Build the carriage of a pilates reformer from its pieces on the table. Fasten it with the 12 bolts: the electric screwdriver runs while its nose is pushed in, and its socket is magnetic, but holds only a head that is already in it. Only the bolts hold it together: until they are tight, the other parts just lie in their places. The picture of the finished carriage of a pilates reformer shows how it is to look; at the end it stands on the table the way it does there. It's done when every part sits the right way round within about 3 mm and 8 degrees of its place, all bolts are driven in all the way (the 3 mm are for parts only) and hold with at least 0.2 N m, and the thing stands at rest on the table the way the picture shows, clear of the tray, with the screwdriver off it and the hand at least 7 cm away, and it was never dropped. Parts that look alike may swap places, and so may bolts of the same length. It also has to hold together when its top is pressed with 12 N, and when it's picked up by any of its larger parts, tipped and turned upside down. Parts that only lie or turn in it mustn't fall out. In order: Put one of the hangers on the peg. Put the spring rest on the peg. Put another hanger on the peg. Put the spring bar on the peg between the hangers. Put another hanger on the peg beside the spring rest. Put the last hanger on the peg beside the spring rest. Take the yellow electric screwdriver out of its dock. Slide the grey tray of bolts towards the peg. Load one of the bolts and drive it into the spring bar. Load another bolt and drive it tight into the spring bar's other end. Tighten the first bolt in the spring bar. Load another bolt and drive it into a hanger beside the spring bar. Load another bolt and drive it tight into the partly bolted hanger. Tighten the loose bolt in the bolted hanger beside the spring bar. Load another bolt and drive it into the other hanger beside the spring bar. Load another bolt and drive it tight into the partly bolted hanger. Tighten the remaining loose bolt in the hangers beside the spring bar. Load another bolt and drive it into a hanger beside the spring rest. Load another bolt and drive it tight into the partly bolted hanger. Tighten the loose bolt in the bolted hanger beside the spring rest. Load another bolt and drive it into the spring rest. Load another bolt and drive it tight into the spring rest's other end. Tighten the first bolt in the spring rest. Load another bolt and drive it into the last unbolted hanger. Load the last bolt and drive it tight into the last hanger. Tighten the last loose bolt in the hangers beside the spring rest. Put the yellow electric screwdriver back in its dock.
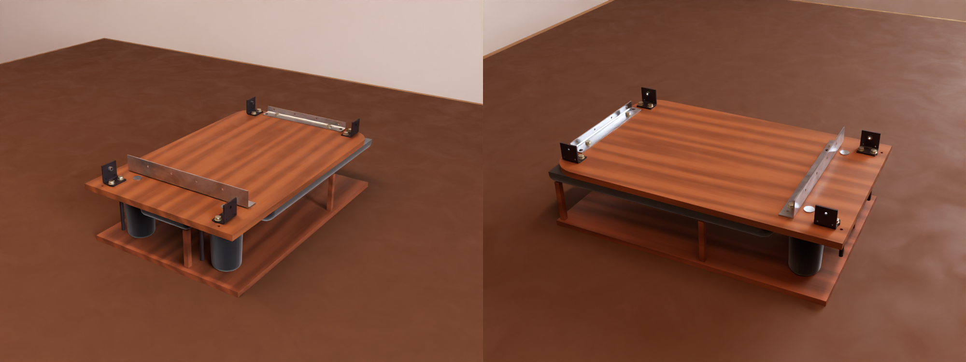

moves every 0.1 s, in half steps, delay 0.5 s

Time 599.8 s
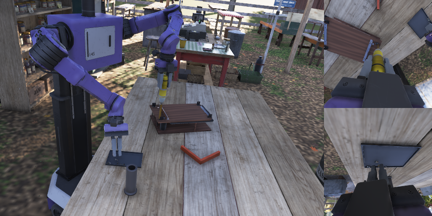C526 R469664459512588455597499525010e414557446 L512608524499600498412499453034e519534605

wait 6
L500502500
L500504500
L500508500
L500510500
L500510500
hold
hold
hold
hold
hold
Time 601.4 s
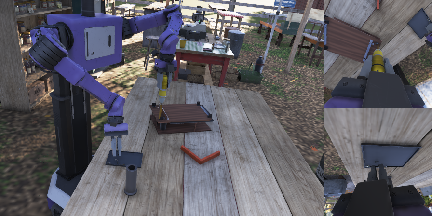C526 R468664459512588455597499525010e414557446 L511608524500600498412499453034e519534605

hold
hold
hold
hold
hold
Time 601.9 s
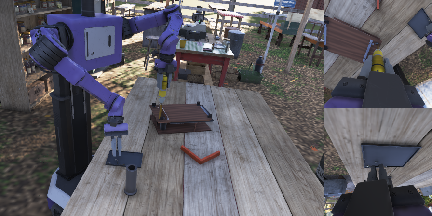C526 R468664459512588455597499525010e414557446 L511609524500600498412499453034e519534605

hold
hold
hold
hold
hold
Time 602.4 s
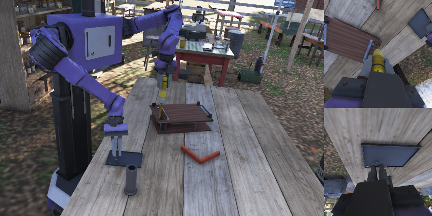C526 R468664459512588455597499525010e414557446 L511609524500600498412499453034e519534605

hold
hold
hold
hold
hold
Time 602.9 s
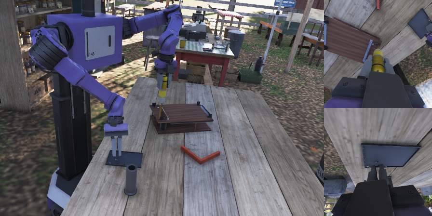C526 R468664459512588455597499525010e414557446 L511609524500600498412499453034e519534605

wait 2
R500500497506500501500
R500498497518502504500e472500489
R502494496532504506500
R504492495540506510500
R504492495544506509500
R506490495544506509500
R505490496546504508500
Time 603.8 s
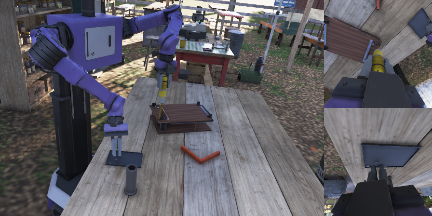C526 R468664459512589456597499525010e414557446 L511609524500600498411499453034e519534605

R505488496544504509500
R502490496544504509500e474520492
R504488495546506511500 Le503508500
R502494496542506509500
R502508496535504506500
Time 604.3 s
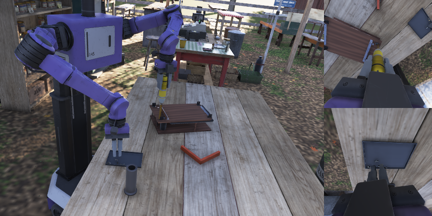C526 R469663458504599485598499520010e405556443 L511609524500600498411499453034e519534605

R502520499524502505500 L503504500
R500530500
R501526502
R501516502
R500508500500500500500
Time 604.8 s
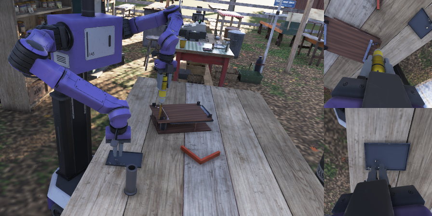C526 R469660457497598518599500516010e400560442 L511609524500600498411499453034e520535605

R500502500
hold
hold
hold
hold
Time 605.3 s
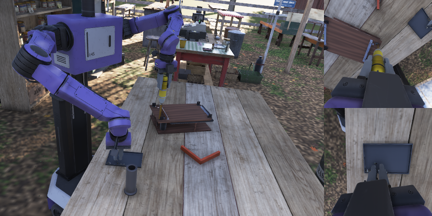C526 R470665457496597525599500516010e402565442 L512609524500600498411499454034e520535606

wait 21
R500504500
R500510500500502500500
R502514499500504500500
R502516499
R502514499500504500500
R500510500
hold
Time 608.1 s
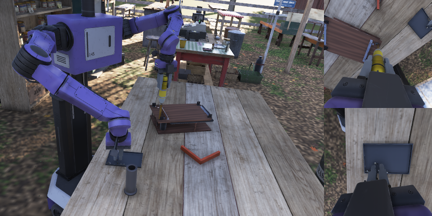C526 R470665457496597526599500516010e402565442 L512609524500600498411499453034e520535606

hold
hold
hold
hold
R500504500
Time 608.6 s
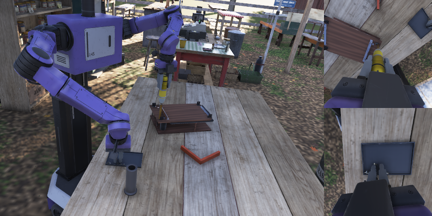C526 R470668457496597526599500513010e403566442 L512609524500600498411499453034e520535606

R500508500
R500510500
R502510499
R502508499
R500500500 L500498500500500500500
hold
L502500499
hold
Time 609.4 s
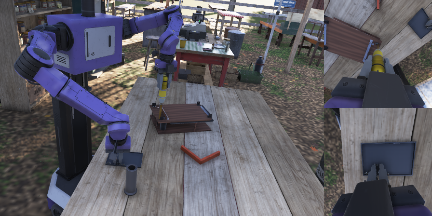C526 R469669457496597526599500513010e404567443 L512609524500600498411499453034e520535606

R500500500
hold
R502500499500500500497
hold
hold
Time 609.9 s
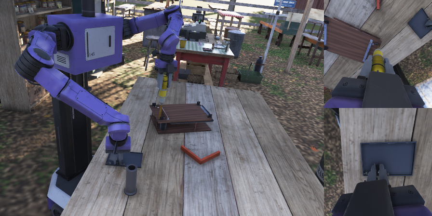C526 R470670457496597526599500513010e404567443 L512609524499600498411499454034e520535606

R500500500500500500497
hold
hold
hold
hold
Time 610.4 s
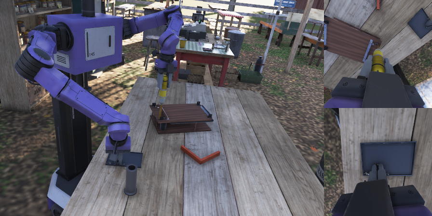C526 R470670457496597526599500513006e404567443 L512609524499600498411499453034e520535606

hold
hold
hold
hold
hold
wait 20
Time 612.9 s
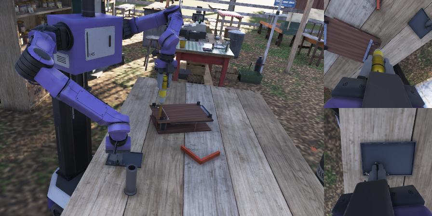C526 R470670457496597526599500513006e404567443 L512609524500600498411499454034e520535606

R500498500
R500492500
R501486504
R503488518
R507492532
R508498541
R511500542
R509504536
R508506527
R504510515
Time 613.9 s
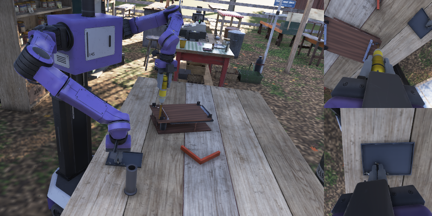C526 R470668458496597526599500513006e403565442 L512609524500600498411499453034e520535606

R503512508
R501510502
hold
hold
hold
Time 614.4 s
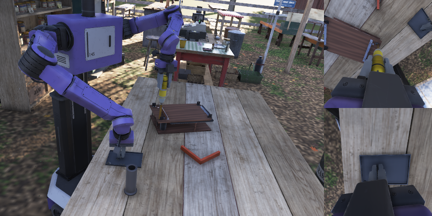C526 R472668466496597526599500513006e407565443 L512609524499600498411499454034e520535606

hold
hold
R500500500500500500505
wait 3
R500496500
R500486500
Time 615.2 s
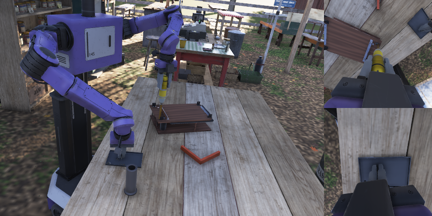C526 R472670467496597526599500513006e408566444 L512609524500600498411499454034e520535606

R500482500492500499503
R501482502478500497500e503476500
R500490503465500496496
R502492503461500494496
R501494502466500495500
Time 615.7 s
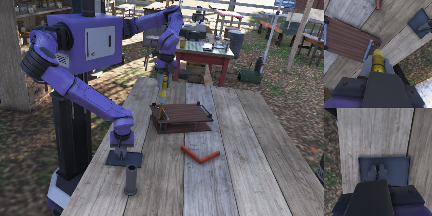C526 R472670467496597526599500513011e408565444 L512609524500600498411499453034e520535606

hold
hold
hold
hold
R500500500500500500503
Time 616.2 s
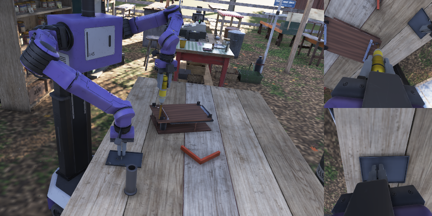C526 R472667467498600509599500513010e409560444 L512609524500600498411499453034e520535606

hold
R500500500500500500496
hold
hold
hold
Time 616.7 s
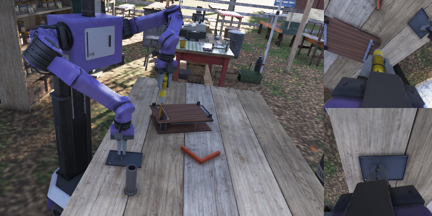C526 R472666467500600501599500513010e411558445 L512609524500600498411499454034e520535606

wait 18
R500500497
R502504489
R503506478
R505510466
R505512464
R504514472
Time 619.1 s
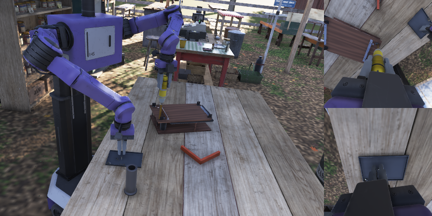C526 R472666467500600501599500513008e411558445 L512609524500600498411499453034e520535606

R502514483
hold
R500504497499498498500
hold
hold
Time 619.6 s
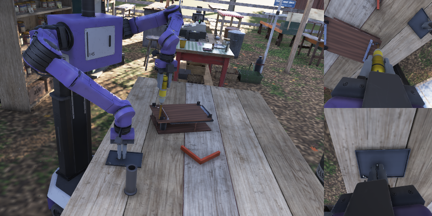C526 R473668461500600501599500513008e410559444 L512609524500600498411499453034e520535606

hold
hold
R501502502
R501506502
R501508502
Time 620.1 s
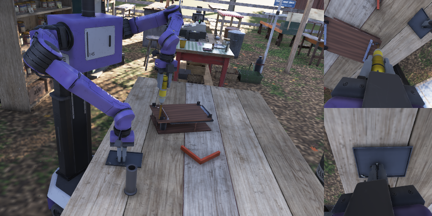C526 R473670460500600500599500514008e410560444 L512609524500600498411499453034e520535606

R500500500 L500498500
hold
hold
hold
hold
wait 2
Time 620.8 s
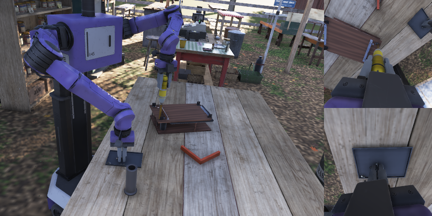C526 R473670460500600500599500514008e411560445 L512609524500600498411499454034e520535606

R498502501
R498506501
R498510501498502501500
R500500500500500500500
R499498498500500500500
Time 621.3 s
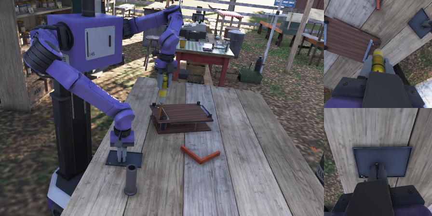C526 R473670460500600500599500514008e411560445 L512609524499600498411499454034e520535606

hold
R500500500
hold
hold
hold
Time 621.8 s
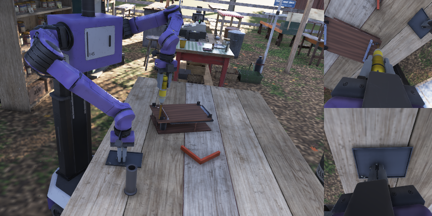C526 R473670460500600500599500514008e411560445 L512609524500600498411499454034e520535606

R499502498
R497506500
R498510501
R498512501500500503500
R500500500500500500500
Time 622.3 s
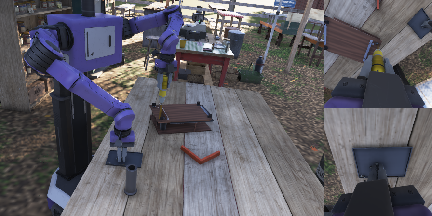C526 R473670460500600500599500513008e411560445 L512609524500600498411499454034e520535606

hold
hold
R499500498500500500500
hold
hold
